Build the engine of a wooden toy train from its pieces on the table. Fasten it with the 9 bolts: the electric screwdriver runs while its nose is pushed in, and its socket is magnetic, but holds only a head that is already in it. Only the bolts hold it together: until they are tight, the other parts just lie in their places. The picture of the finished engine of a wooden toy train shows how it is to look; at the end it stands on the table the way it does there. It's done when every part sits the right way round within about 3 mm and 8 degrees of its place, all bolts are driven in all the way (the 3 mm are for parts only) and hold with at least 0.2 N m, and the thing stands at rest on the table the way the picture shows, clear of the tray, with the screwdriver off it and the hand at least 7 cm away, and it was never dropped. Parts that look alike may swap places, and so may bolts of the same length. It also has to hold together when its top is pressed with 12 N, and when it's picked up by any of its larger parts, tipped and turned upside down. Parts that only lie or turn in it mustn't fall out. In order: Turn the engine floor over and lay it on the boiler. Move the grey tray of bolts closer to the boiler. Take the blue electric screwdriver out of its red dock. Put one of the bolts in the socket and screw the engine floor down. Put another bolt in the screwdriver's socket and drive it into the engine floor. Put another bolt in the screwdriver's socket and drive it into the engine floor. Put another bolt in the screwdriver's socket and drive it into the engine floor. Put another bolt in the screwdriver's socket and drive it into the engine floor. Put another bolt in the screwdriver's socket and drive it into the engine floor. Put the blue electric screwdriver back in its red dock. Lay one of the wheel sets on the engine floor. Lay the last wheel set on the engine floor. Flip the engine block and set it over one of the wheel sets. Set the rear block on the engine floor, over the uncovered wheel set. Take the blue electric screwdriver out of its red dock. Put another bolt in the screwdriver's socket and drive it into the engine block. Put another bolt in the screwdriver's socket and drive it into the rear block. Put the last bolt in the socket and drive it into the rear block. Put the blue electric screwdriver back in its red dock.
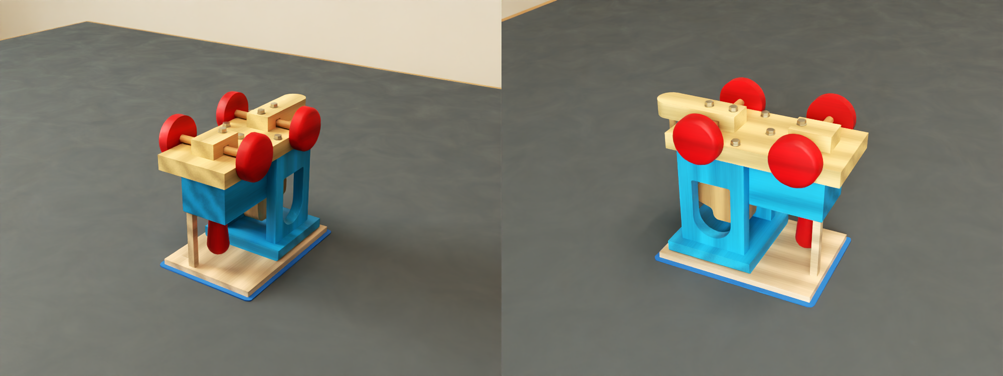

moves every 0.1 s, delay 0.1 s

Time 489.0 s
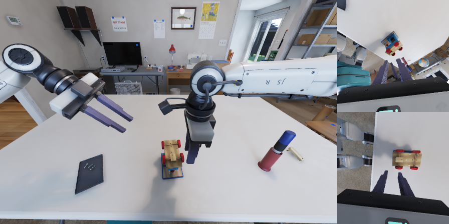C533 R522585307498600506504494600037e599514282 L467560320571570498532469589033e377547269

R545499480503511502500
R546499483503511501505
R546500486503511502500
R547500491503511502500e538516456
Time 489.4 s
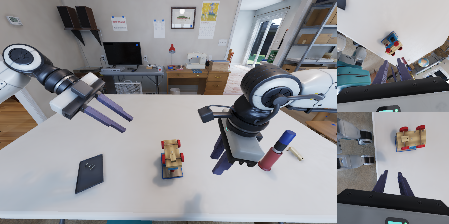C533 R544584298495599513523488597037e619519266 L467560320571570498532469589033e377547269

R549500497502511502500
R549500502502511502505
R550501506503511502497
R550501507503511503500
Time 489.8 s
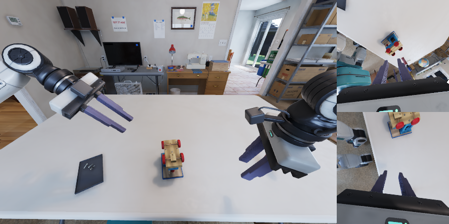C533 R562584298494598518538486592042e632529245 L467559320571570498532469589033e377547269

R550501508503511503500
R549501507503511503500
R549501506503511503500
R549501506503511503500
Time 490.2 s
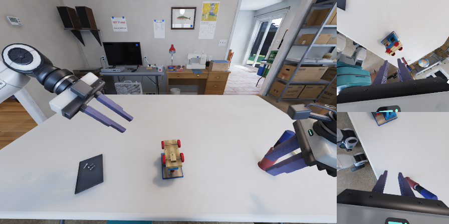C533 R584584301491597523553485583039e637540227 L467559320571570498532469589033e377547269

R549500506503511503500
R549500505503511503500e499516477
R550499506503511503500
R550499506503511504500
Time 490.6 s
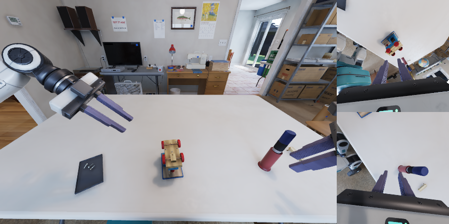C533 R606584304490595529567485573039e637546216 L467559320571570498532469589033e377546269

R550500507503510505500
R548503509503510504500e499506494
R544508514503511504500 Le499498499
R539513520503511505500
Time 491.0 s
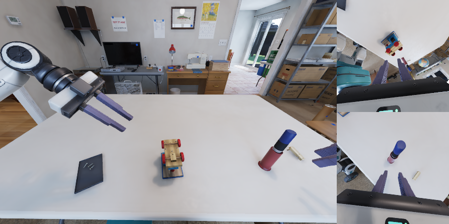C533 R627584307488593535579488561039e636548213 L467558320571570498532469589033e377546269

R534518525503510505500
R532522528503510505500
R531526530502510505500
R530527531503510505500
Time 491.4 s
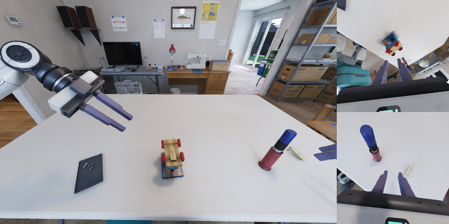C533 R643592318485590540588493547039e637544220 L467558320571570499532469589033e377545269

R529526531503510505500
R526524530503509504500e498486530
R520523527502507503500 Le500500500
R514520522502505502500e496492528
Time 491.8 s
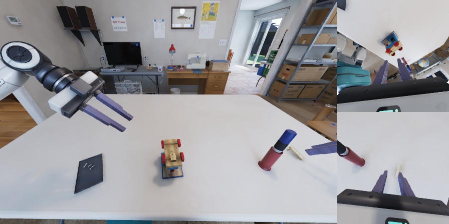C533 R655604331484588545594499535039e636541233 L467559320571570499532469589033e377546269

R508516515 Le501502501
R503509509e498495511
R500506503
R498501502
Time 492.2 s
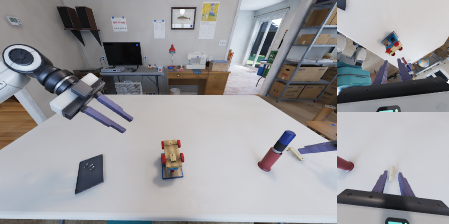C533 R658611337484587547595500532039e635540239 L467560320571570498532469589033e377547268

hold
hold
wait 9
R500501501
R499503502
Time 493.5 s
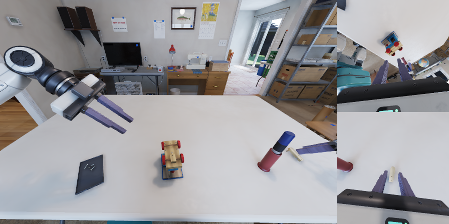C533 R658612337484587547595500532039e635540239 L467561320571570498532469589033e377547268

R498506504499500500500
R498509505
R497511505
R497511505
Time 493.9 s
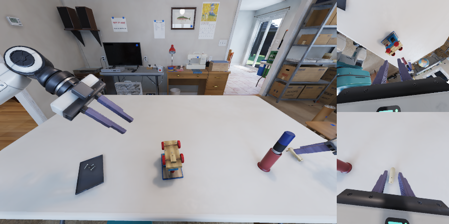C533 R657615338484587546595500532039e635541242 L467561320571570498532469589033e377547268

R497510505
R498508505
R499504504
R500502502
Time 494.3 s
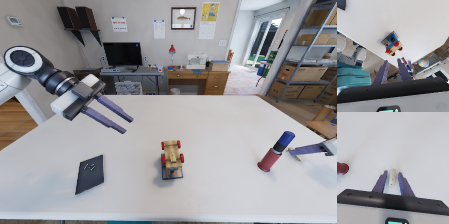C533 R656619341484587546595500532039e634542244 L467561320571570498532469589033e377547268

hold
R500500500
R500500500500500500461
hold
hold
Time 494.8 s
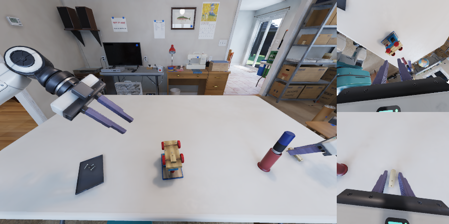C533 R656619341484587546595500532033e634542245 L467561320571570498532469589033e377547268

hold
hold
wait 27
R500498500 L498502500501501501500
R500496500 L496505500502502502500
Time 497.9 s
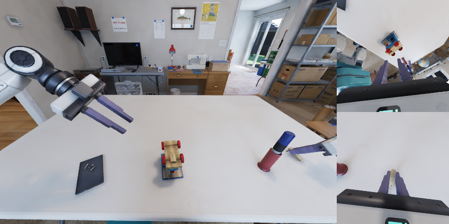C533 R656619341484587546595500532019e634542244 L467561320571570498533469589033e377547268

R499490500 L489511500504505505500
R497483500 L479519501507509508500
R493474500499500500500 L471528502510512511500
R487467500498501500500 L466534502512514514479
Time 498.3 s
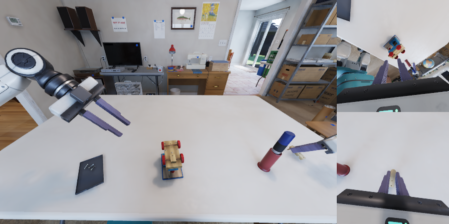C533 R655613341484587546595500532019e634540242 L461567320564577498544465582033e376548267

R481463499498501500500 L464537502512516515500
R476461499498501500500 L462536503510518516500
R474459500497501500500 L460536504509518516500
R474457501497501500500 L460536503509518516500e495500492
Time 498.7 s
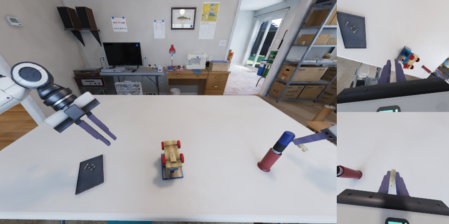C533 R646597341486589544595500530019e635537238 L444583321545589498571466562012e374550264

R473457501497501500500 L460536502508519516500
R474458499497501500500 L459534503507520515500
R474460499497501500500 L460534503505520515500
R474460500497501500500 L462533502504519516500
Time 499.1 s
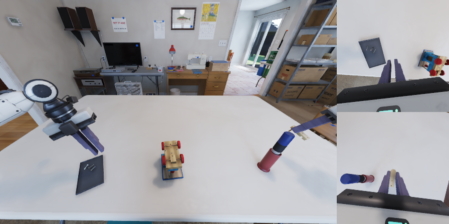C533 R635578341487590541596501528019e634533240 L426599323523597499592479534012e372551261

R473461500497502500500e494481511 L464532502503518515500
R471464500497502500500 L466531502502516512500
R468471500497501500500 L471526501501511508500
R463480501497501500500 L478519501501506505500
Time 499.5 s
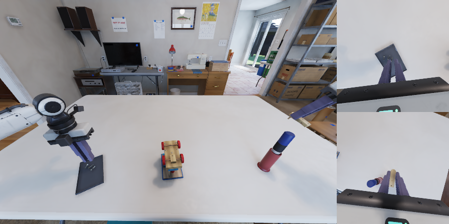C533 R623561341488592537597502526019e632525245 L411613323503600499600497509012e371553259

R458489500497501499500 L487512502
R454495498498501499500 L494505501
R452499498498501500500 L498501500
R451500500497501501500e490486514
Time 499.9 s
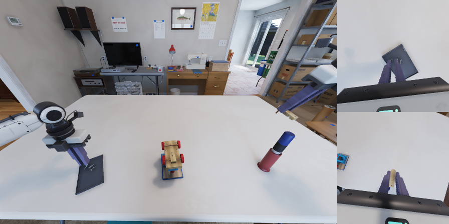C533 R601557340491594534597501523019e629521250 L405618324500600500600500505012e371554257

R451500502497501500500
R450499501498502500500
R449500500498502500500
R449499500497501500500 L500500500500501500500
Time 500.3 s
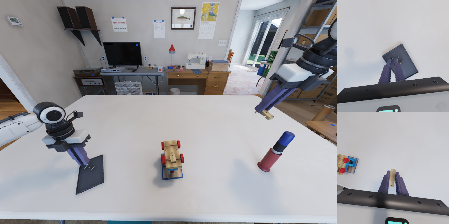C533 R582557341492595531598502521019e622515258 L405618324500600500600500506012e371554257

R449500501497501500500e477483521
R451501500498501500500
R452501500498501500500
R451501500498501500500
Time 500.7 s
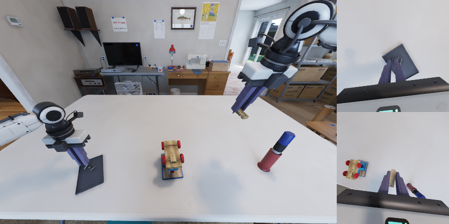C533 R560557341493596527598502519019e612508268 L405617324500600500600500505012e371554257

R452502500498502500500
R453503500498502500500e467488519
R455508501498501500500 Le500497501
R458515502498501500500
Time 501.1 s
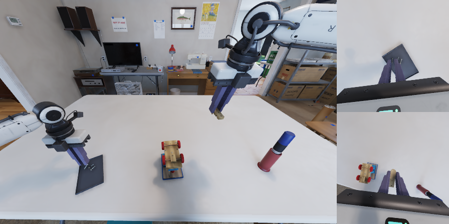C533 R536559341495597523599501516019e597503277 L405617324500600499600500505012e371553257

R461523501498501500500
R462528500498502500500
R462530499498502499500 L500500500
R463530499498501499500
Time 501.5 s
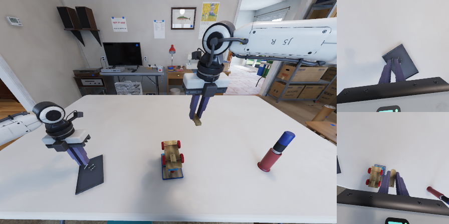C533 R521569341496598520599501513019e584505285 L405617324500600500600500505012e371553257

R464530500498501500500
R466530501498501500500
R471529500499501500500
R478527500499501500500
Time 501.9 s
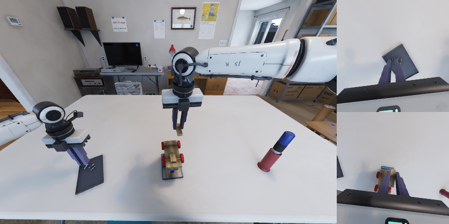C533 R506582341498599516599500512019e571510292 L405617324500600500600500505012e371553257

R487522500
R495518500
R498513500
R499507500
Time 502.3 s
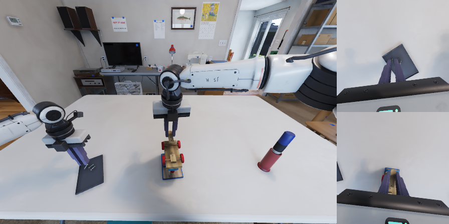C533 R501592341498599515599500511019e567514294 L405617324500600500600500505012e371553257

R500503500
hold
hold
hold
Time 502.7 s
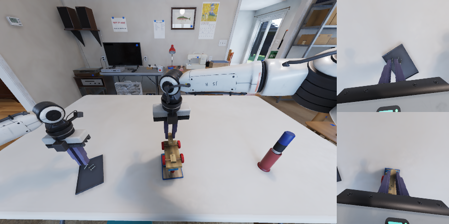C533 R501593341498599516599500511019e567515294 L405617324500600500600500505012e371553257

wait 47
R500501500
R500503500
R500504500
R500505500
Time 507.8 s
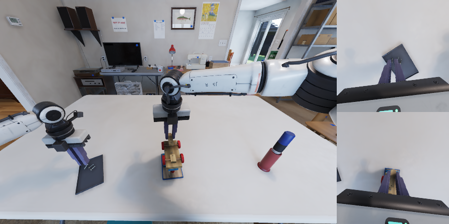C533 R501594341498599516599500511019e567515294 L405617324500600500600500505012e371553257

R500506500
R500506500
R500505500
R500505500
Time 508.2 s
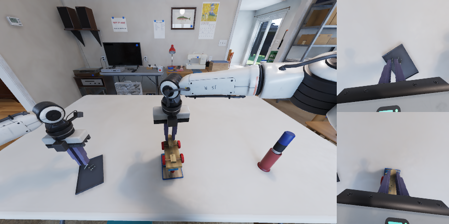C533 R501596341498599516599500511019e567516295 L405617324500600500600500505012e371553257

R500505500
hold
hold
R499502500
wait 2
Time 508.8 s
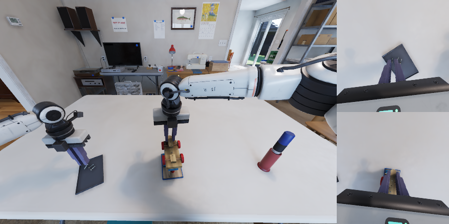C533 R501597341498599515599500511019e567517295 L405617324500600500600500505012e371553258

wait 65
R500502500500500500515
R500502500500500500508
hold
hold
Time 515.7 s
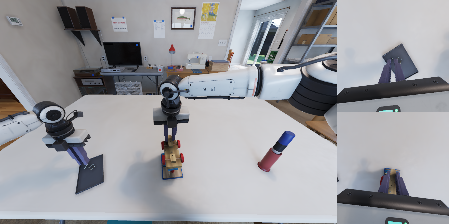C533 R501597341498599515599500511020e567517295 L405617324500600500600500505012e371553257

hold
R499499500
R500498500
R500494499
